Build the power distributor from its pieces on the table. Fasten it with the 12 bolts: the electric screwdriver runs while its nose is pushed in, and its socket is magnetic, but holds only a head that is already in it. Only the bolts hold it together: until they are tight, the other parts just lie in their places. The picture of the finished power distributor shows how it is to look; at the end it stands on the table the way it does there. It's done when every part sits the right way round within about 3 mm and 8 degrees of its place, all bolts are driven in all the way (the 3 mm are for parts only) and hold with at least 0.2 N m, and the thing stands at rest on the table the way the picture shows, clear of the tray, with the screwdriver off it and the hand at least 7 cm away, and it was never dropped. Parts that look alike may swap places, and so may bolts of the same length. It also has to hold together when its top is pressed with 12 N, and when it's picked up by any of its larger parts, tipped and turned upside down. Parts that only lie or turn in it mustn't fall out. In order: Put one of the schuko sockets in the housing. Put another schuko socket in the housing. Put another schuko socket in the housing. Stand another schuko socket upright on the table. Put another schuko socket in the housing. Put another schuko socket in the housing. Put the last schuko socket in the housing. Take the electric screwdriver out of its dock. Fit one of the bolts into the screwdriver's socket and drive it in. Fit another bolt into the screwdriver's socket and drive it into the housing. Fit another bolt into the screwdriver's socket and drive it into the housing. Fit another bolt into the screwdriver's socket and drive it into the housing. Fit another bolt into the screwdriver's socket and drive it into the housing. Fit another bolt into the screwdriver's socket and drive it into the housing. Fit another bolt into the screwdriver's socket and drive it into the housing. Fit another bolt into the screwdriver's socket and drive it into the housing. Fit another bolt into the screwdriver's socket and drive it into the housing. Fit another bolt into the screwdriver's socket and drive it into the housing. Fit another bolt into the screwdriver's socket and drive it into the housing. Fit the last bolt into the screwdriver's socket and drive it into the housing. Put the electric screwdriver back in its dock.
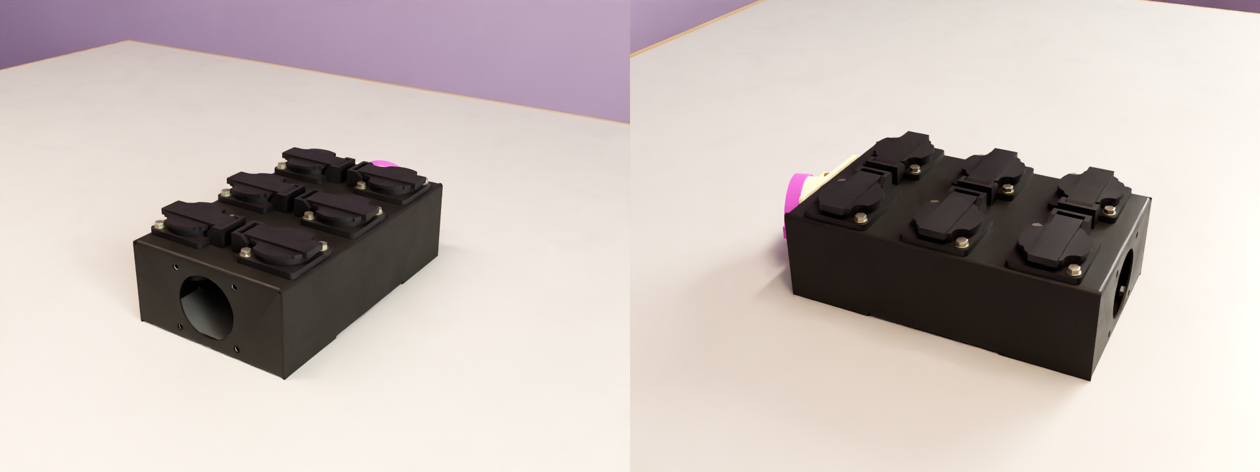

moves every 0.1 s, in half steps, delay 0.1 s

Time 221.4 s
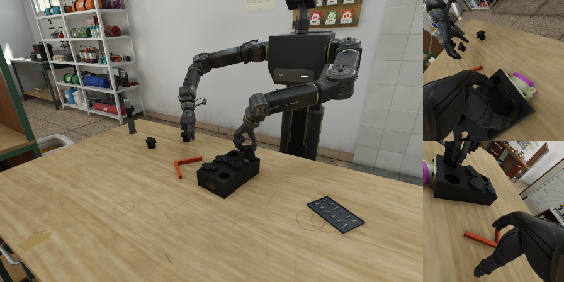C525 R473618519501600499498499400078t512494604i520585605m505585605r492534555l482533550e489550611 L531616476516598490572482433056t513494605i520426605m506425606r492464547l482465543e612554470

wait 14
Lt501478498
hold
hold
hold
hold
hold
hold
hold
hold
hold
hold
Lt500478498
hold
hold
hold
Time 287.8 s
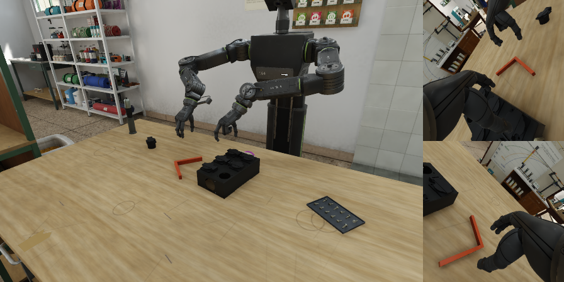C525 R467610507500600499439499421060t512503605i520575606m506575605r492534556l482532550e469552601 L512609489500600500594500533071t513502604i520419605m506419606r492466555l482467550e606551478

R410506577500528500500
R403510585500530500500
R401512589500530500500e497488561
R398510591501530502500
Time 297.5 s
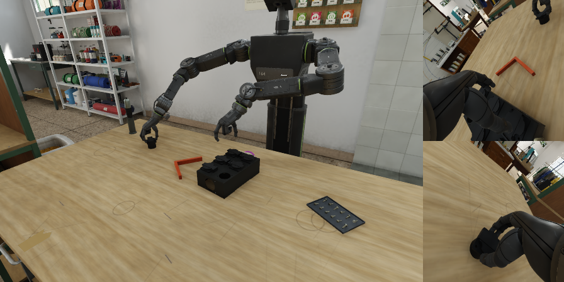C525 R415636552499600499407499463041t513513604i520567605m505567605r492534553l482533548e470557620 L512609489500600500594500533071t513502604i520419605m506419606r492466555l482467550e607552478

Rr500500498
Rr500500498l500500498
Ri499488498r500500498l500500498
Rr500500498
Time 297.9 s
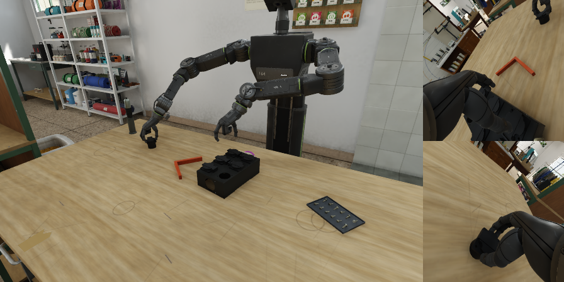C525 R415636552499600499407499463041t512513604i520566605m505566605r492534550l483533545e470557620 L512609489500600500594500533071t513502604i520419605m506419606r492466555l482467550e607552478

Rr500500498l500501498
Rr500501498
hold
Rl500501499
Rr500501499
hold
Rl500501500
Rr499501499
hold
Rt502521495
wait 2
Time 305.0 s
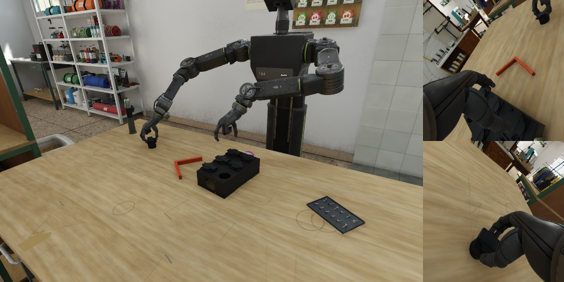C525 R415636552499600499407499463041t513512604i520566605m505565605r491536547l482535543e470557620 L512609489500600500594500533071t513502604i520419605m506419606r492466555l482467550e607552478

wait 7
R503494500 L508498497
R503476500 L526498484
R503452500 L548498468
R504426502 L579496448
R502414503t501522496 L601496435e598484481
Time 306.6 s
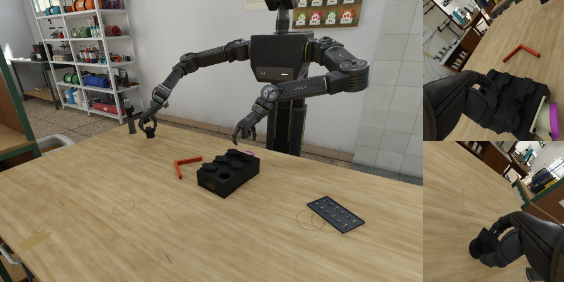C525 R415618552499600499407499463041t512512605i520566605m505566605r491536547l482535543e469549625 L537609472499600500594501533071t513502604i520419605m506419606r492466555l482467550e633548474

L610498420
L605500424
L590500437
L569500452
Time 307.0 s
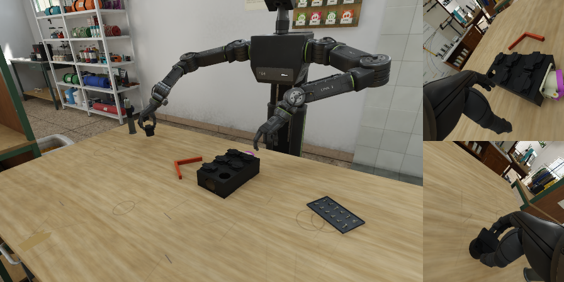C525 R415618552499600499407499463041t512512605i520566605m505566605r491536547l482535543e469550626 L554609459499600500594501533071t513502604i520419605m506419606r492466555l482467550e648545476

L540500474
hold
hold
hold
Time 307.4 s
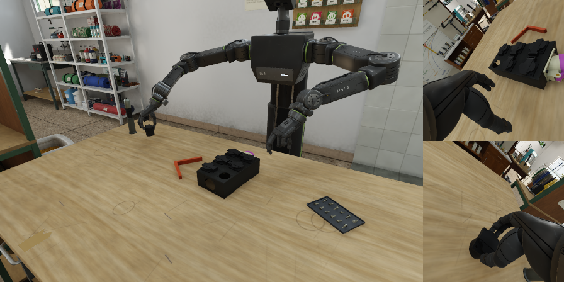C525 R415618552499600499407499463041t512512605i520566605m505566605r491536547l482535543e469550625 L559609456500600500594500533071t513502604i520419605m506419606r492466555l482467550e652545477

hold
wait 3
Rt502522495
B500503500
Ri499489498 B501514500
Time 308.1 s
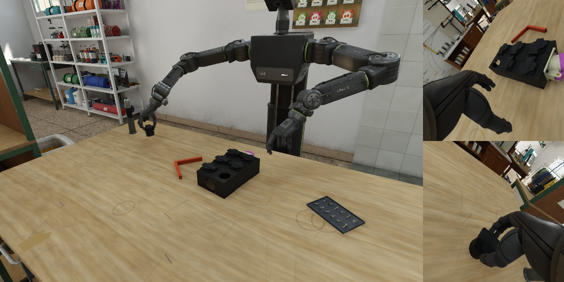C525 R415618552499600499407499463041t512513604i520566605m505566605r491536547l482535543e469550625 L559609456500600500594500533071t513502604i520419605m506419606r492466555l482467550e652545477

B501529500
B502543500
B502553500
B503556500
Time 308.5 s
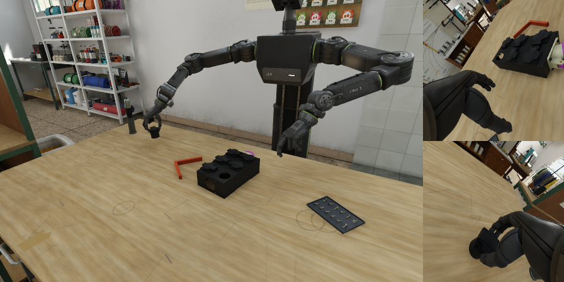C525 R428618542499600499407499463040t512513604i521566605m505566605r491536547l482535543e482550615 L572609445500600500594500533071t513502604i520419605m506419606r492466555l482467550e665545467

B503553499
B502545499
B501532500
B501515500
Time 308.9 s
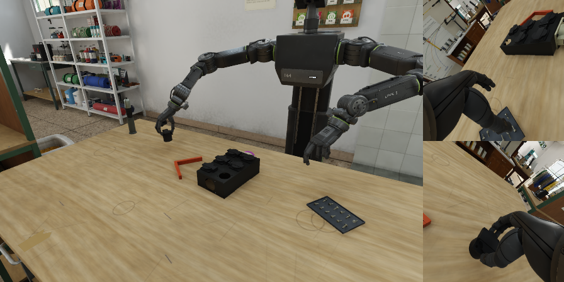C525 R444617529499600500407499463040t512513604i521566605m505566605r491536547l482535543e497550604 L588609433499600501594500533071t513502604i520419605m506419606r492466555l482467550e680545454

hold
hold
L498498504
hold
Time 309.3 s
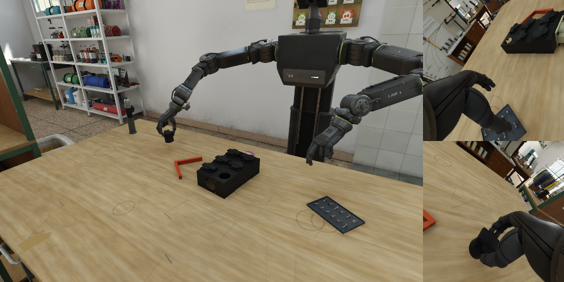C525 R443618530499600499407499463040t512513604i521566605m505566605r491536547l482535543e498550603 L587609433500600500594500533071t513502604i520419605m506419606r492466555l482467550e680545454

hold
Rt503521495
hold
hold
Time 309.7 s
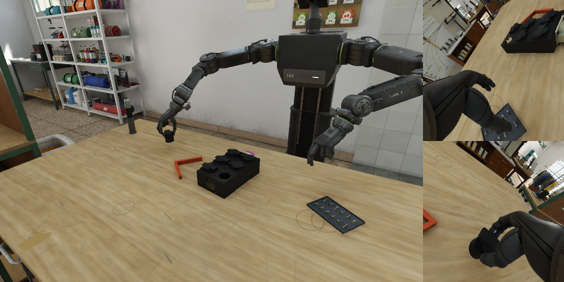C525 R444618529499600499407499463041t513513604i521566605m505566605r491536547l482535543e498550603 L588609433500600500594500533071t513502604i520419605m506419606r492466555l482467550e680545454

hold
Rt501521496
hold
hold
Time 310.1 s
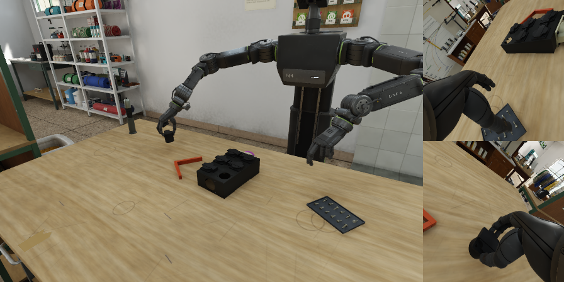C525 R444618530499600499407499463041t513512604i521566605m505565605r491536547l482535543e498550603 L587609433500600500594500533071t513502604i520419605m506419606r492466555l482467550e680545454

hold
hold
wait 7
R510492490500498500500
R523486474502496499500
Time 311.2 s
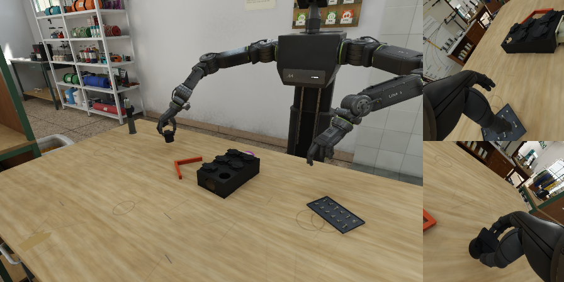C525 R444618529499600499407499463041t513512604i521566605m505565605r491536547l482535543e498550603 L587609433500600500594500533071t513502604i520419605m506419606r492466555l482467550e680545454

R541474448500492497500
R559466425502488496500
R571464407502486496500
R578468399504486495500
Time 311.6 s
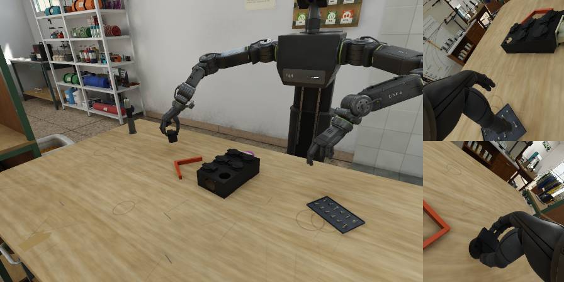C525 R452613518501600500409501458041t513512604i521566605m505565605r491536547l482535543e497550598 L587609433500600500594500533071t513502604i520419605m506419606r492466555l482467550e680545454

R580476395504486495500
R580482393504484495500e501506416
R580488393504484495500
R581490394504484495500
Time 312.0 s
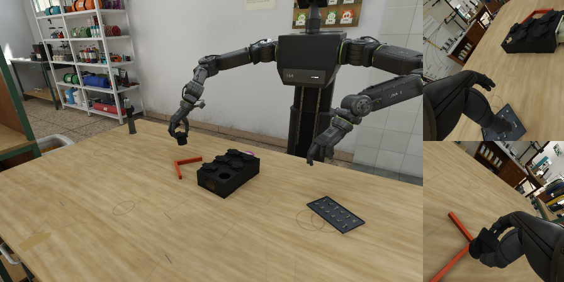C525 R465610500504600503414505450041t513512604i521566605m505565605r491536547l482535543e497551585 L587609433500600500594500533071t513502604i520419605m506419606r492466555l482467550e680544454

R581494394504484495500
R583498393502484496500e520508402
R580500393502484496500
R580500393502484496500
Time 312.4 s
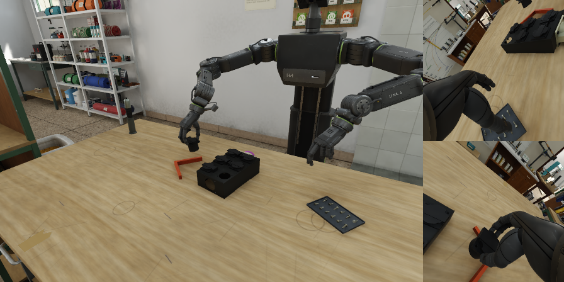C525 R479610482506600506419508442041t513512604i521566605m505565605r491536547l482535543e500553568 L587609433500600500594500533071t513502604i520419605m506419606r492466555l482467550e680544454

R580498393504484495500
R581496394504484495500
R581498394502484496500
R580500395503484498500e569498391
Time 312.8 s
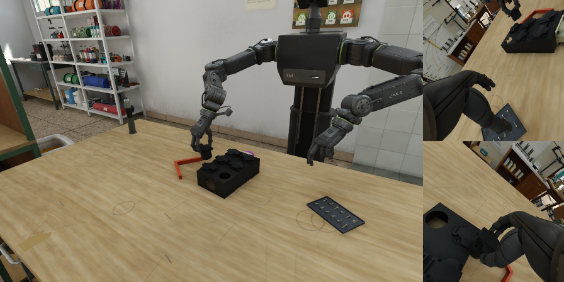C525 R494610461509599509426513434041t513512604i521566605m505565605r491536547l482535543e508554551 L587609433500600500594500533071t513502604i520419605m506419606r492466555l482467550e680544454

R576502400503486498500
R573504410503486498500
R557514432
R535528463500494500500
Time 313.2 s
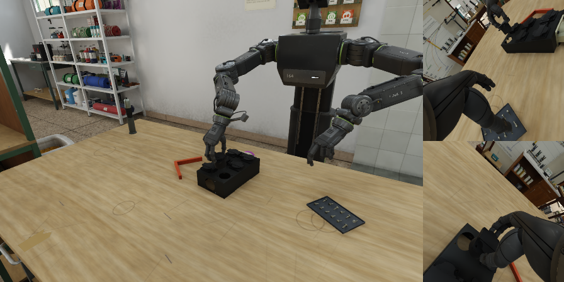C525 R505612447510599513431516430040t513512604i521566605m505565605r491536547l482535543e520554534 L588609433500600500594500533071t513502604i520419605m506419606r492466555l482467550e681545454

R515532487
hold
hold
hold
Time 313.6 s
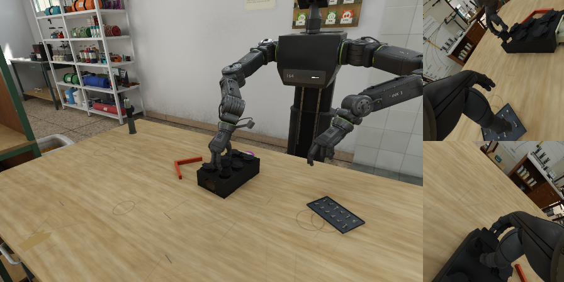C525 R506615445509599512431515429040t513512604i521566605m505565605r491536547l482535543e524556532 L588609433500600500594500533071t513502604i520419605m506419606r492466555l482467550e681545454

hold
hold
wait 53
R500500503504498502500
R500504503507498507500
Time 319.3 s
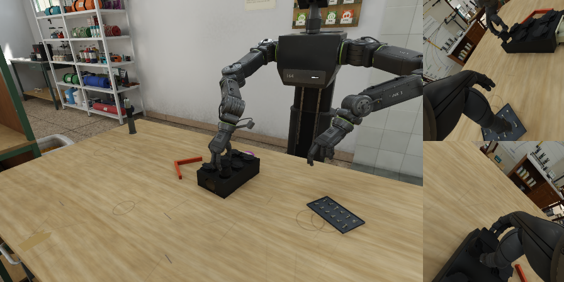C525 R506616445509599513431516429040t513512604i521566605m505565605r491536547l482535543e524556531 L588609433500600500594500533071t513502604i520419605m506419606r492466555l482467550e681545454

R500508503509498509500
R501508502506498505500
R501508504
R501508504
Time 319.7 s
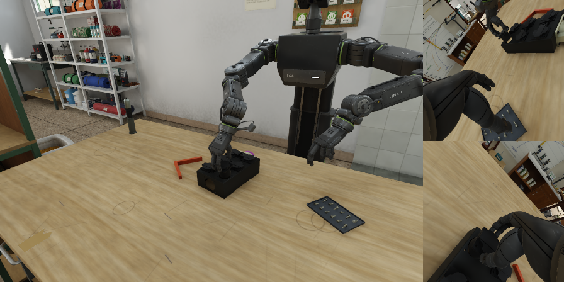C525 R506617445506598517432516429040t513513604i521566605m505565605r491536547l482535543e528556529 L588609433500600500594500533071t513502604i520419605m506419606r492466555l482467550e681545454

hold
R497502502
R496500501
R494500499
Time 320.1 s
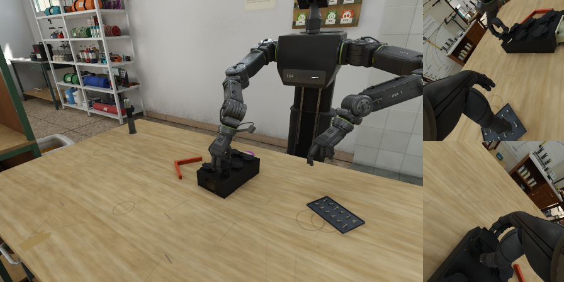C525 R505618445506598517432516429040t513513604i521566605m505565605r491536547l482535543e528556528 L588609433500600500594500533071t513502604i520419605m506419606r492466555l482467550e681545454

R497498500498500501500
R500498503496500505500m499489497
R501500504495500506500
R502502506493500507500
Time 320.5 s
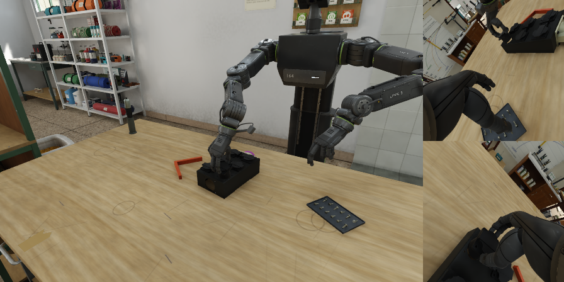C525 R505618445504599516431514429040t513512604i521565605m505565605r491536547l482535543e528556528 L588609433500600500594500533071t513502604i520419605m506419606r492466555l482467550e681545454

R502502506490500507500i499490499
R503502508490500507500
R503502508490500507500
R503502508493500507500
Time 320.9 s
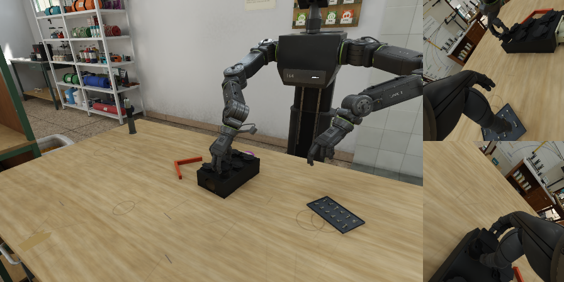C525 R506619445500599511431508428040t512512604i521565606m504564605r491536547l482535543e525557532 L588609433500600500594500533071t513502604i520419605m506419606r492466555l482467550e681545454

R502502506493500507500
R502502506493500507500
R504504505490500507500
R504506505490500507500e491502509
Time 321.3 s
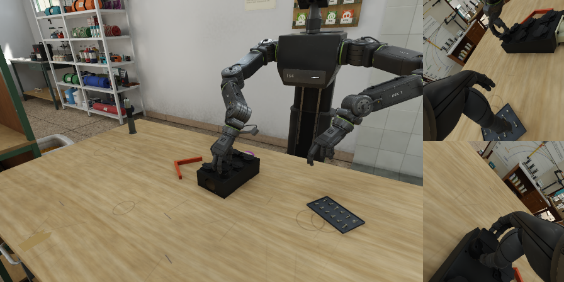C525 R506619446496600507431502428040t512512604i521565606m504564605r491536547l482535543e523558534 L588609433500600500594500533071t513502604i520419605m506419606r492466555l482467550e681545454

R503508508490500507500m501491497
R501510509493500507500
R501510509495500506500
R502512506
